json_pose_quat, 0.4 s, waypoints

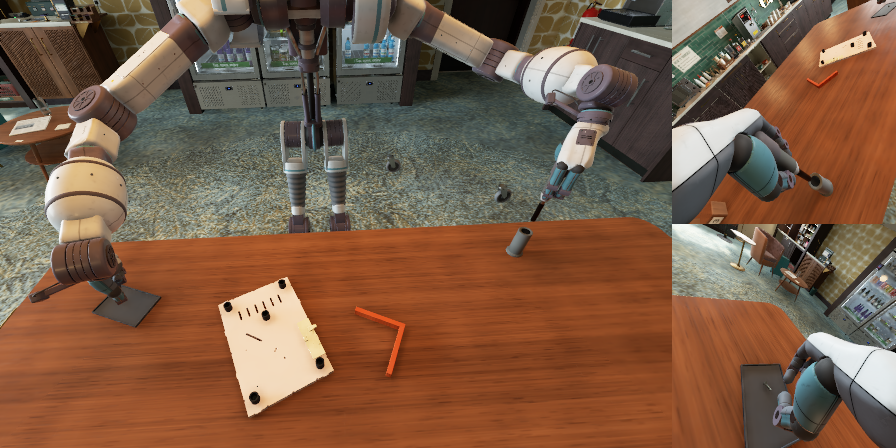R 614 -521 811, 0 1 -100, -84 -54 -1, 6, tips 24 39 133, 26 77 136, 8 54 93. L 503 634 1005, -3 6 -100, -87 50 5, 13, tips 24 -39 153, 33 -82 155, 8 -65 150. Base. Camera 1112 38 1487, -73 3 -68, 5 100 -2
{"right": {"position": [0.614, -0.521, 0.811], "rotation": [0.008, -0.879, 0.478, 0.001], "gripper": 0.006, "thumb": [0.024, 0.039, 0.133], "index": [0.026, 0.077, 0.136], "middle": [0.008, 0.054, 0.093]}, "left": {"position": [0.503, 0.634, 1.005], "rotation": [0.003, -0.500, 0.865, 0.032], "gripper": 0.013, "thumb": [0.024, -0.039, 0.153], "index": [0.033, -0.082, 0.155], "middle": [0.008, -0.065, 0.150]}, "base": [0.000, 0.000, 0.000]}

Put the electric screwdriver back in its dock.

{"right": {"position": [0.614, -0.522, 0.811], "gripper": 0.007, "middle": [0.009, 0.054, 0.093]}, "left": {"position": [0.503, 0.633, 0.999], "rotation": [0.004, -0.500, 0.865, 0.026], "gripper": 0.000, "thumb": [0.025, -0.072, 0.139], "index": [0.030, -0.057, 0.147], "middle": [0.007, -0.058, 0.146]}}
